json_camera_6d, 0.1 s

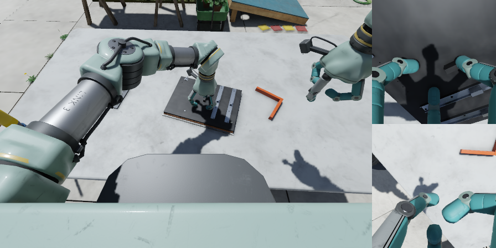R 344 -73 438, 0 52 86, 90 -37 23, 10, tips 0 0 147, 17 10 108, -17 10 109. L 75 -95 722, 1 52 85, 32 -81 49, 53, tips 0 42 147, 28 -16 145, -26 -15 145. Base. Head 0 59. Camera 1366, 0 -52 -86
{"right": {"position": [0.344, -0.073, 0.438], "rotation": [-0.434, -0.771, 0.466, 0.901, -0.371, 0.225], "gripper": 0.010, "thumb": [0.000, 0.000, 0.147], "index": [0.017, 0.010, 0.108], "middle": [-0.017, 0.010, 0.109]}, "left": {"position": [0.075, -0.095, 0.722], "rotation": [-0.949, -0.266, 0.168, 0.315, -0.812, 0.491], "gripper": 0.053, "thumb": [0.000, 0.042, 0.147], "index": [0.028, -0.016, 0.145], "middle": [-0.026, -0.015, 0.145]}, "base": [0.000, 0.000, 0.000], "head": [0.000, 1.021]}

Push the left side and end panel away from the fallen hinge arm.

{"right": {"position": [0.344, -0.073, 0.438], "rotation": [-0.433, -0.772, 0.465, 0.901, -0.371, 0.225], "gripper": 0.010, "thumb": [0.000, 0.000, 0.147], "index": [0.017, 0.010, 0.108], "middle": [-0.016, 0.010, 0.109]}, "left": {"position": [0.075, -0.093, 0.721], "rotation": [-0.949, -0.266, 0.169, 0.315, -0.809, 0.496], "gripper": 0.012, "thumb": [0.000, 0.027, 0.143], "index": [0.018, -0.011, 0.141], "middle": [-0.018, -0.010, 0.141]}, "base": [0.000, 0.000, 0.000], "head": [0.000, 1.021]}
